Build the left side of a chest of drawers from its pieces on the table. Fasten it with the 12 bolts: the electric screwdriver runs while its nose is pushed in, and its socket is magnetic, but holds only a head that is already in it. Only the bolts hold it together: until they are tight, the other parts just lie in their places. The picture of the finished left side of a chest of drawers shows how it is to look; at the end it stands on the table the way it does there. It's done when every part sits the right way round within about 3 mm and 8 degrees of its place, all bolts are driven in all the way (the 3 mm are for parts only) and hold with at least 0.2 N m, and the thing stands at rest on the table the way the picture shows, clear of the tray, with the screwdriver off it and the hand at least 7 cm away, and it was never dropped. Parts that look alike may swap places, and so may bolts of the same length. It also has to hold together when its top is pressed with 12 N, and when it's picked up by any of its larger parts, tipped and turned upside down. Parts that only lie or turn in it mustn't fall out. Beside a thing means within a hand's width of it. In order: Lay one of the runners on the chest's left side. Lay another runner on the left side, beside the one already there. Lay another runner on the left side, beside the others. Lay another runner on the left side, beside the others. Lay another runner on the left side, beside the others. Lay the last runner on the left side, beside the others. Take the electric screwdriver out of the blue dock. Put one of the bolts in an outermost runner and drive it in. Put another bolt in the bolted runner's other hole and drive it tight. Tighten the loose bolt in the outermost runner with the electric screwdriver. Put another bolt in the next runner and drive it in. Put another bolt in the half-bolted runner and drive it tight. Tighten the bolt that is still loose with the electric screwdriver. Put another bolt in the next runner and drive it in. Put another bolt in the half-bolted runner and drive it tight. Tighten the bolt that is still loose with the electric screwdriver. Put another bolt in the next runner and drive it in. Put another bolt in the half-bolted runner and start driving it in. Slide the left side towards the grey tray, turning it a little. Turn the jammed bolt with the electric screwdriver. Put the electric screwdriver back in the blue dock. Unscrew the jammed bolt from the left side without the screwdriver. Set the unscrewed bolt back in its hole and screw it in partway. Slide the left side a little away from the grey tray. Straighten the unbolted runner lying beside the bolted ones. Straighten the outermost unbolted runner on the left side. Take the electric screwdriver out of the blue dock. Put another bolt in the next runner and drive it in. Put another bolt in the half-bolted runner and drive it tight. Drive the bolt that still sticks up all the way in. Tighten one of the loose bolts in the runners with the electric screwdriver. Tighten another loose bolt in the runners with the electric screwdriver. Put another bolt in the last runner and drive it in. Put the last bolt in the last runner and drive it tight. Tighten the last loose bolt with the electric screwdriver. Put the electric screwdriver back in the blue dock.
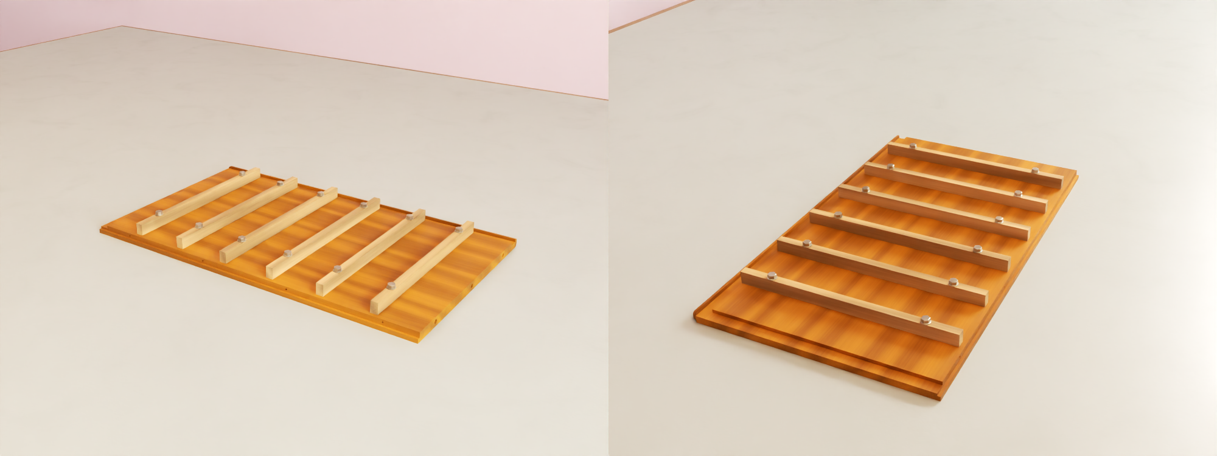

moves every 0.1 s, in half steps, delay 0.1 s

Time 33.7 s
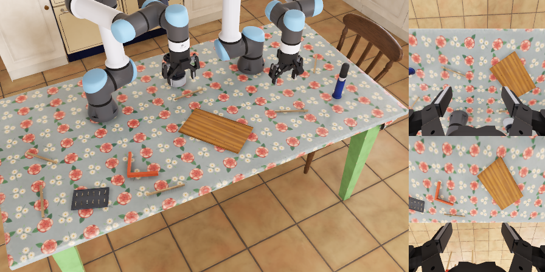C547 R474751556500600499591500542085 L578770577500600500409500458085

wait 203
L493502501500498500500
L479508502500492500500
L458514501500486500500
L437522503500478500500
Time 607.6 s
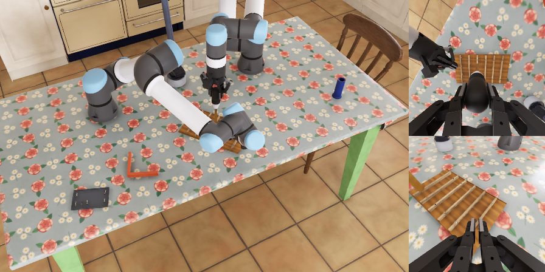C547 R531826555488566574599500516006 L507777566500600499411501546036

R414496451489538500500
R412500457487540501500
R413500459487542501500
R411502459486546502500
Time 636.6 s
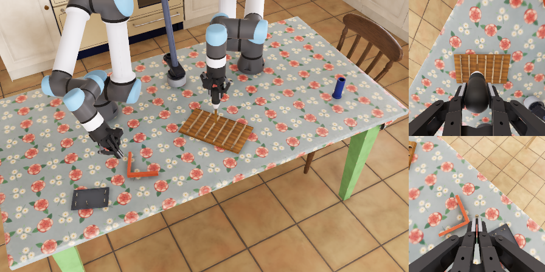C547 R414800506546588485469500405002 L507777566500600498411501545036

R577498543498446471500
R577500543502446470500
R577498543504446471500
R576498540506446472500
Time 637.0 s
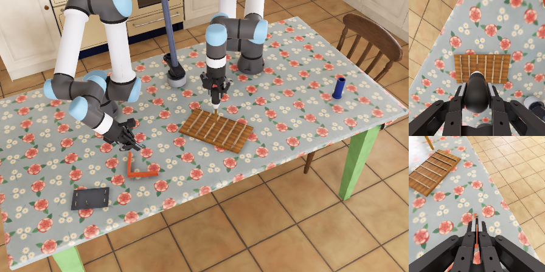C547 R431799516564577506509500400002 L507777566500600498411501545036

R576500542508446473500
R574500541511446474500
R574500541513446475500
R575502544517446477500
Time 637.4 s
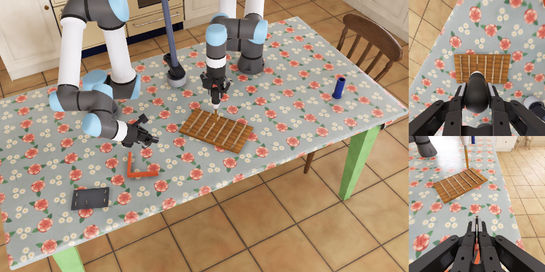C547 R448799525568563537548499412002 L507777566500600498411501545036

R575506544519446478500
R575514544521446481500
R571522542522448484500
R571532542524450484500
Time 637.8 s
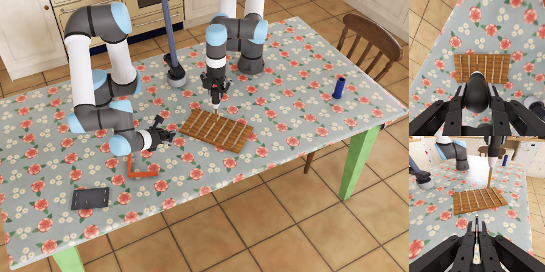C547 R464801535555547569578500438002 L507777566500600498411501545036

R569540541524452486500 L497498501500498500500
R569550541524452491500 L489498506500492500500
R568554539523454493500 L478496510500484500500
R567560541523456493500 L469496515500472500500
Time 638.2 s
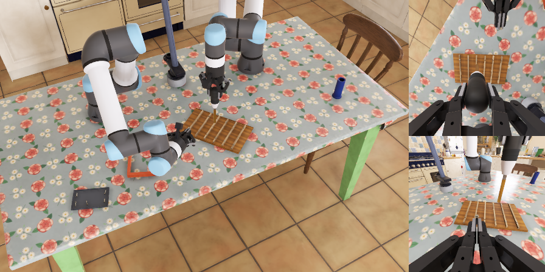C547 R479810544528531591595500470002 L506777567501600498409501542036

R568562545521458496500 L463496519500466500500
R563562552521462498500 L467500516500470500500
R552560560518470499500 L475506511499478502500
R536552568513482501500 L486516507
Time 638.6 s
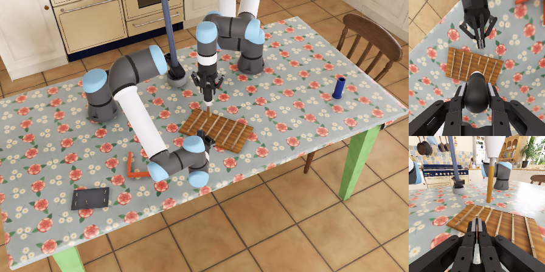C547 R493822554500516599600500500002 L498777570501600498402501520036

R519538565 L495520502
R508524552500498500500 L497520501
R500512530 L500516500
R499504513
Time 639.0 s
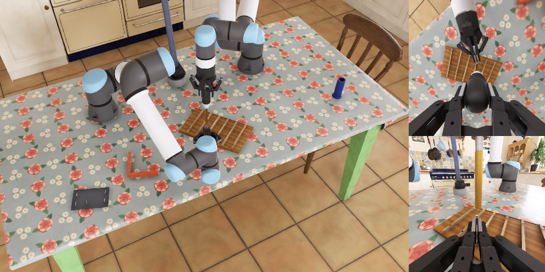C547 R497829567494512599600500506002 L497781571500600498402501518036

L500500500
hold
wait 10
L500500500
L498502504
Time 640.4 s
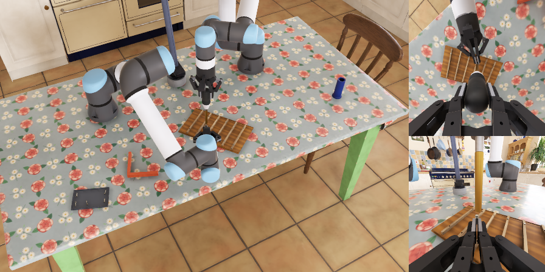C547 R497830568494513599600500506002 L497782571500600498402501518036

L496506505
L497506503
L499504502
L500502500
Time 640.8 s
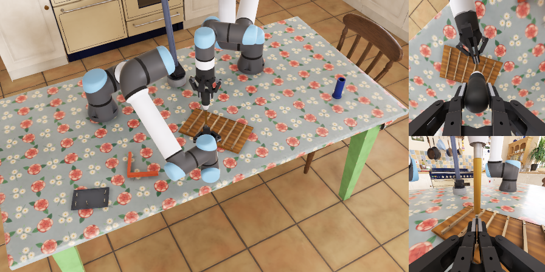C547 R497830568494513599600500506002 L497783571500600498402501518036

L500502500
L500504500
hold
L500502500
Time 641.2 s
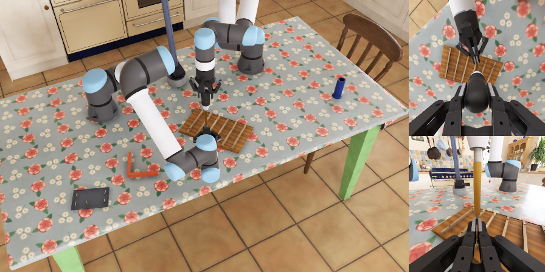C547 R497830568494513599600500506002 L497784571500600498402501518036

L500502500
L500502500
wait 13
L500500500500498500500
L498502499500486500500
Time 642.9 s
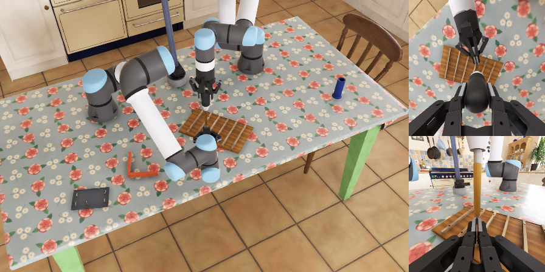C547 R497830568494513599600500506002 L497785571500600498402501518036

L498500499500474500500
L498500499500470500500
L499500497500468500500
L501500498502468501500
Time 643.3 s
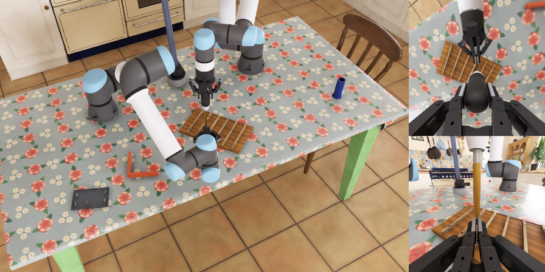C547 R497830568494513599600500506002 L496785571501600498400501502036

L503500499500468500500
L502500501500468500500
L501498503500468500500
L501500503500468500500
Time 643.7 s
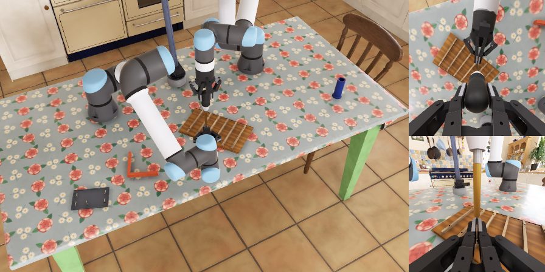C547 R497830568494513599600500506002 L497785571501600499403501477036

L499500502500474500500
L498500499501506498500
L498500499501542498500
L500500500502560501500
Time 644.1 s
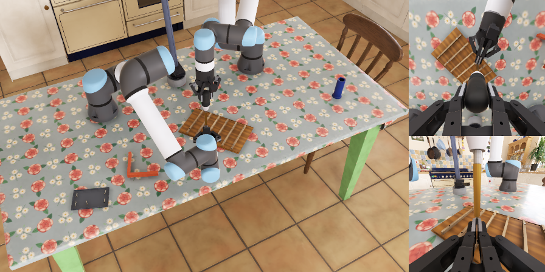C547 R497830568494513599600500506002 L496785571501600499406501465036

L500500500502564501500
L500500500500564500500
L500500500500564500500
L500500500500564500500
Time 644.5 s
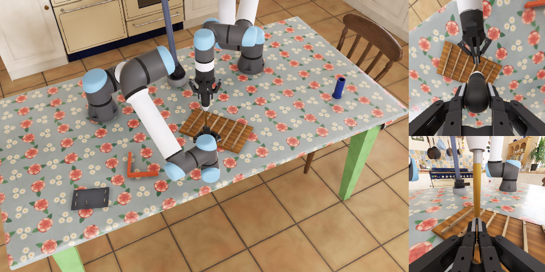C547 R497830568494513599600500506002 L496785571501600499401501512036

L500500500500564500500
L500500500500562500500
L500498500500558500500
L500498500500528500500
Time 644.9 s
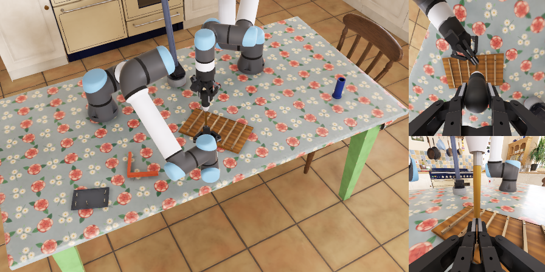C547 R497830568495513599600500506002 L497785571500600498418501557036

L500500500500494500500
L500500500500476500500
L500502500500472500500
L500500500500472500500
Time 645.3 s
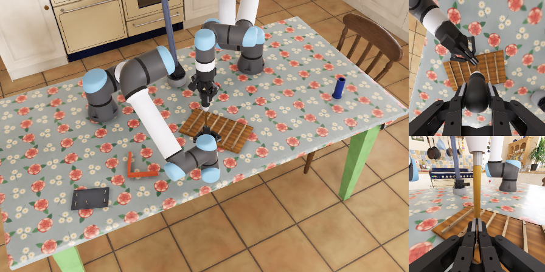C547 R497830568494513599600500506001 L497785571500600498421501561036

L500500500500474500500
L500500500500484500500
L500500500500494500500
hold
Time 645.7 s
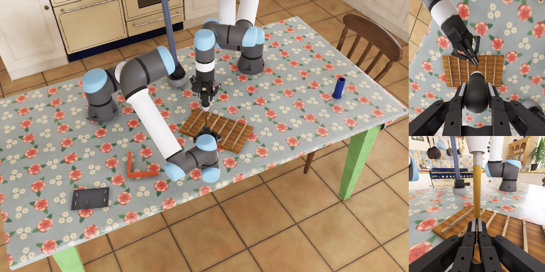C547 R497830568494513599600500506002 L497785571500600498411501546036

hold
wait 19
R499500502500500500514
R499500502500500500507
hold
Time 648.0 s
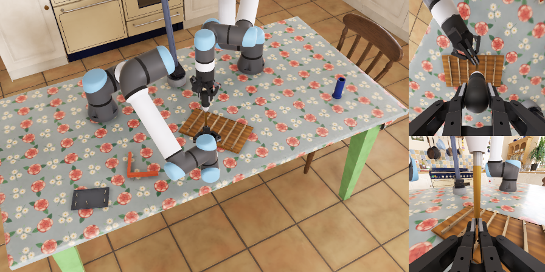C547 R497830568494513599600500506019 L497786571500600498411501545036

hold
hold
L500498500
R502500495
R504498480
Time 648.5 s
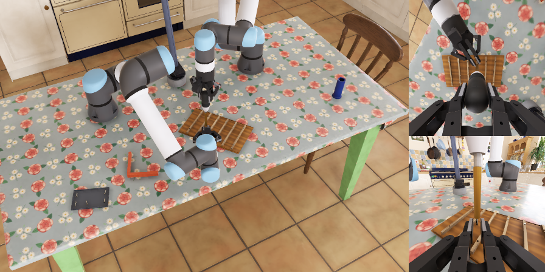C547 R497830568494513599600500506013 L497786571500600498411501545036

R511498474494494499500
R527502483483480499500
R541506501473466497500
R544508515466458492500
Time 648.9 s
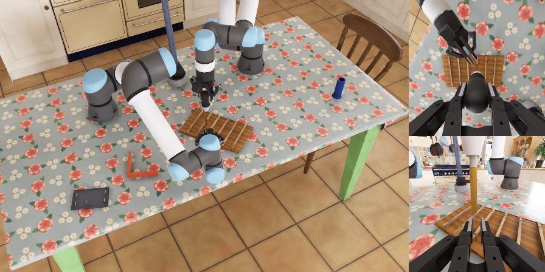C547 R500830564488519597599500512013 L497786571500600498411501545036

R545510522464454488487 L500502500
R547512527463452486500 L504514502
R545516526464452482500 L504528502
R542524523468454479500 L504536502
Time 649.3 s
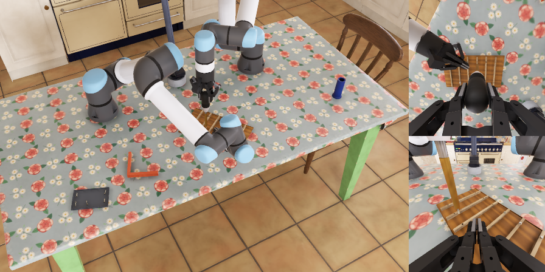C547 R510832568461544581590500544000 L497787571500600498411501545036

R534532517473462482500 L502534501
R519538511481474487500 L502528501
R507536503490486493500 L500516500
R502528501 L500506500
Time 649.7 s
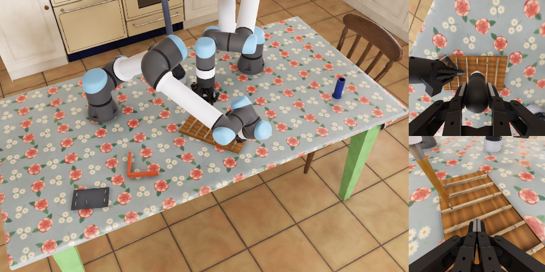C547 R517838571449563558575500566000 L497795571500600498411501545036

R502516501
hold
R500508500499500497500
hold
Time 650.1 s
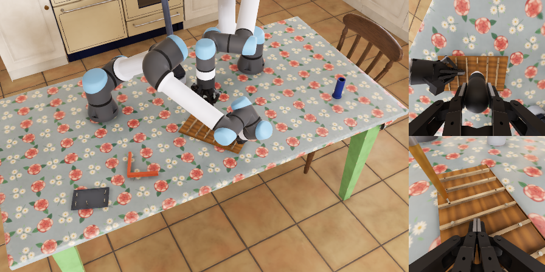C547 R517841571448565556573501568000 L497796571500600498411501545036

hold
hold
hold
hold
hold
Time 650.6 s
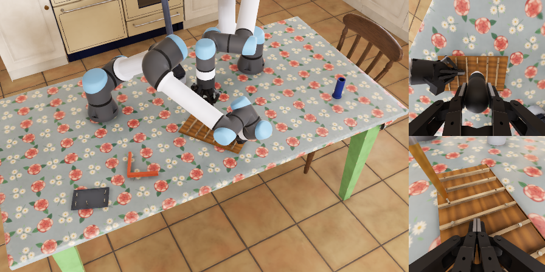C547 R517841571448565556573500568000 L497796571500600498411501545036

hold
hold
hold
hold
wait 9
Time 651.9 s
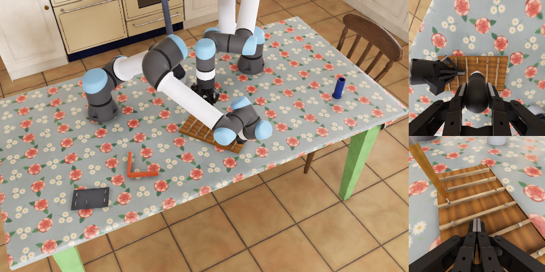C547 R517841571448565556573500568000 L497796571500600498411501545036

hold
hold
hold
hold
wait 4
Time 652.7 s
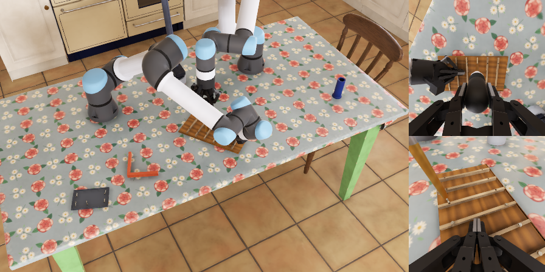C547 R517841571448565556573500568000 L497796571500600498411501545036

hold
hold
hold
hold
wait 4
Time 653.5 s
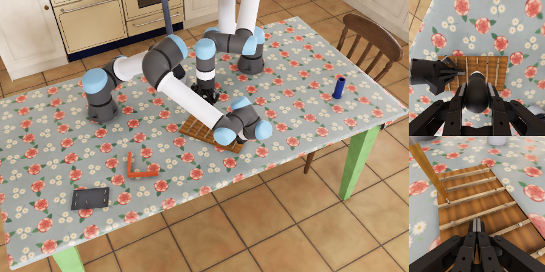C547 R517841571448565556573500568000 L497796571500600498411501545036

hold
hold
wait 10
L500502500
L498504499
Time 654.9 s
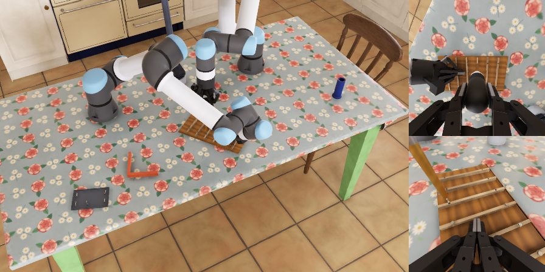C547 R517841571448565556573500568000 L497796571500600498411501545036

L498504499
L500502500
L500504500
L500504500
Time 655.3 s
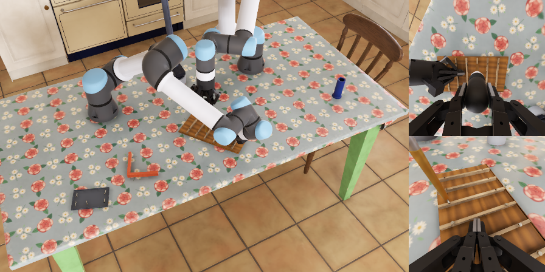C547 R517841571448565556573500568000 L497797571500600498411501545036

L500502500
L500502500
L500504500
L500506500
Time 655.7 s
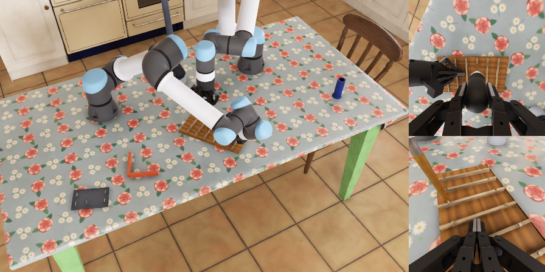C547 R517841571448565556573500568000 L497798571500600498411501545036

L500506500
L500506500
hold
L500502500
